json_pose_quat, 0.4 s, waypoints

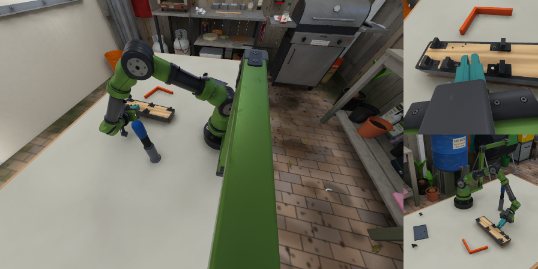R 460 -34 69, 16 -92 -35, -98 -17 1, 5. Camera -3 427 540, 14 -60 -78, -97 -23 0
{"arm": {"position": [0.460, -0.034, 0.069], "rotation": [0.370, 0.632, -0.526, 0.433], "gripper": 0.005}}

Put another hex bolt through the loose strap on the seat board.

{"arm": {"position": [0.454, -0.041, 0.079], "rotation": [0.349, 0.746, -0.477, 0.307], "gripper": 0.004}}
